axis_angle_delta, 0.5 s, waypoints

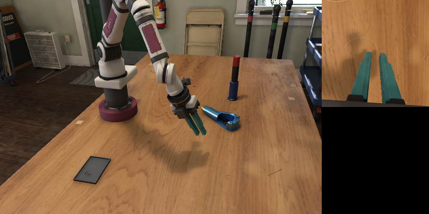R 398 -182 84, 39 19 -90, 91 -19 36, 14. Camera 508 -885 581, -29 82 -49, 95 30 -5

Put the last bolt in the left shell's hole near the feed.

position: -11.9 -10.9 -0.7; rotation: -0.66 -0.06 0.75 33.6; gripper: 1.3
